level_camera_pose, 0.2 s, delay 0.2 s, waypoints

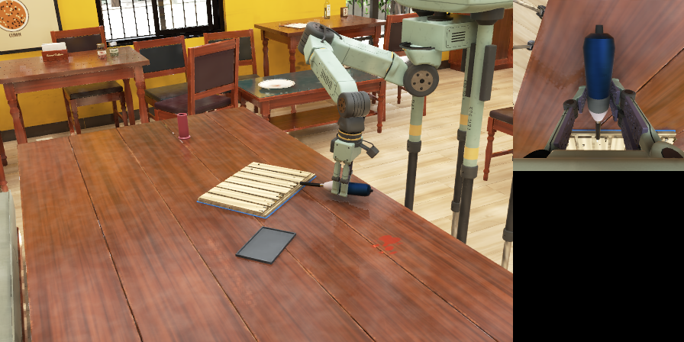R 217 651 1396, -9 99 5, -52 0 -86, 37. Base. Camera 690, -2 39 92, 100 5 0
R554663599491599505448500414037 B500500500

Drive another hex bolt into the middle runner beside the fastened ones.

R552663600491600505448500415020
